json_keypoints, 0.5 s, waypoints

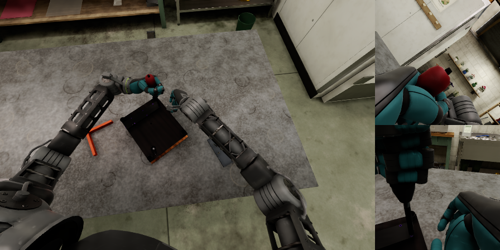R 499 233 95, -19 45 -87, 93 38 -1, 6, tips 18 32 107, 18 63 107, 7 43 74, -10 40 66. L 460 232 236, -40 -92 3, -92 40 -3, 0, tips 35 -61 104, 20 -36 71, 5 -35 70, -9 -32 64. Base. Camera 211 22 739, 33 14 -93, 40 -92 0
{"right": {"points": [522.4, 178.9, 199.7, 487.2, 228.5, 95.4, 511.7, 238.5, 95.2], "thumb": [17.5, 31.7, 106.6], "index": [18.0, 63.0, 107.4], "middle": [6.7, 43.2, 74.0], "ring": [-10.0, 40.5, 66.1]}, "left": {"points": [508.1, 341.5, 232.4, 451.0, 235.5, 235.9, 469.3, 227.6, 236.6], "thumb": [35.4, -61.4, 104.0], "index": [19.9, -35.6, 70.7], "middle": [5.4, -34.6, 70.0], "ring": [-9.3, -31.7, 63.8]}, "base": [0.0, 0.0, 0.000]}

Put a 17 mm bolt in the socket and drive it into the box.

{"right": {"points": [522.5, 179.1, 199.8, 487.4, 228.7, 95.5, 511.5, 238.6, 95.3], "thumb": [17.4, 31.6, 106.6], "index": [18.0, 62.9, 107.3], "middle": [6.7, 43.2, 74.2], "ring": [-10.0, 40.7, 65.3]}, "left": {"points": [505.8, 343.6, 232.9, 448.7, 237.6, 235.8, 467.0, 229.6, 236.5], "thumb": [34.7, -63.8, 102.7], "index": [20.9, -46.6, 55.7], "middle": [6.3, -43.4, 57.9], "ring": [-10.1, -41.5, 55.1]}, "base": [-0.1, 0.0, 0.000]}
